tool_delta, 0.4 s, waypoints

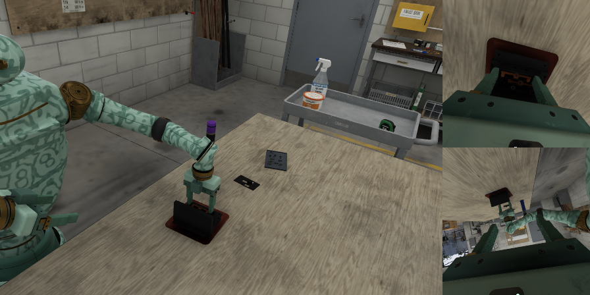R -322 530 582, 47 50 73, -82 -4 57, 81. L -7 733 868, 0 100 -1, 89 0 -45, 71. Base. Camera 784, 4 50 86, 100 -9 0

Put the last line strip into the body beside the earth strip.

R556485475507521553500 L500500492500500500499
